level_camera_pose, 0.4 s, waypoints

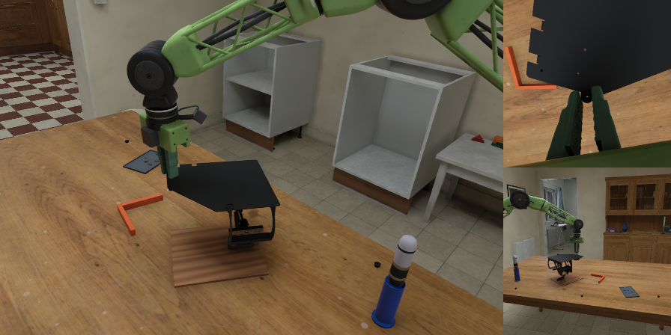R -158 426 718, 5 100 5, 71 0 -71, 14. Base. Camera 643, 3 48 88, 100 -5 0
R460607429505600505571500429014 B500500500

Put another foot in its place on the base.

R461610425501600500571499429010
